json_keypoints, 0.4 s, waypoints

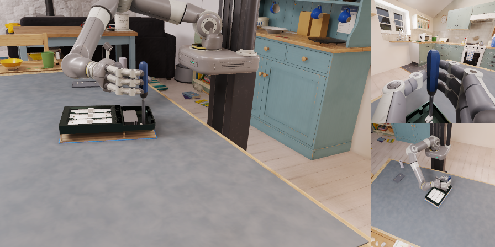R 476 350 193, -63 78 -3, 78 63 0, 21, tips 0 -24 176, 30 20 178, 0 20 178, -30 20 177. Base. Camera 809 1403 490, -40 -84 -37, -91 41 5
{"arm": {"points": [551.2, 256.5, 196.2, 459.9, 337.0, 192.8, 491.5, 362.6, 192.8], "thumb": [0.0, -24.2, 175.7], "index": [30.3, 19.6, 177.8], "middle": [0.0, 19.8, 177.8], "ring": [-30.3, 20.3, 177.4]}, "base": [0.0, 0.0, 0.000]}

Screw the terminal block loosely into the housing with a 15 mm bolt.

{"arm": {"points": [551.2, 256.3, 193.2, 465.7, 341.4, 189.2, 485.7, 357.6, 189.2], "thumb": [0.0, -4.9, 168.5], "index": [30.3, 9.6, 174.8], "middle": [0.0, 6.8, 173.0], "ring": [-30.3, 10.9, 174.1]}}
